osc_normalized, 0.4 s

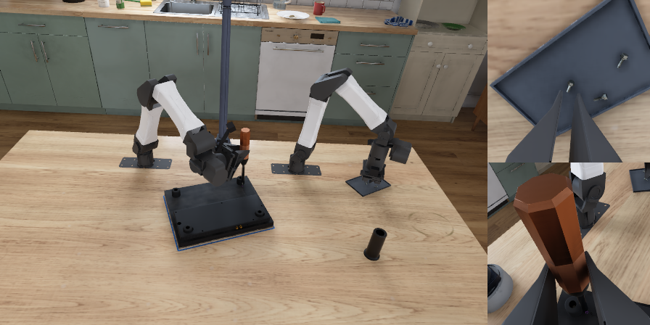R 217 79 190, -63 69 -36, 74 67 0, 31. L 144 562 29, 0 0 -100, 31 95 0, 13. Camera 1206 47 850, -81 3 -58, 0 100 5

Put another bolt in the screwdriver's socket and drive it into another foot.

[-0.003, -0.001, -0.053, 0.006, -0.001, 0.020, 0.43, 0.000, 0.000, 0.000, 0.000, 0.000, 0.000, 0.64]
